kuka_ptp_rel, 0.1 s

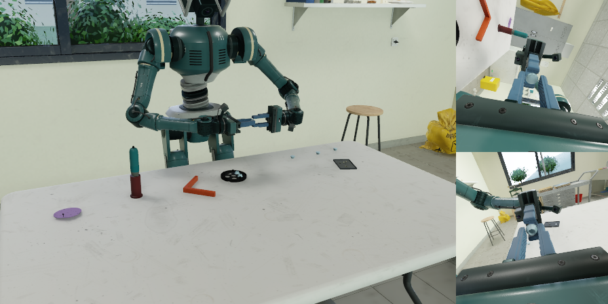R joints 26 25 -54 93 -54 41 -89, 390 81 992, 0 100 0, 100 0 -2, 21. L joints 14 45 -36 95 -41 62 -7, 390 103 994, 0 -100 0, 3 1 100, 25. Torso joints 491. Base. Camera 1935 -759 1491, -85 40 -34, 43 90 1

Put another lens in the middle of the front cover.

R: GRIP(19.3)
L: GRIP(36.0)
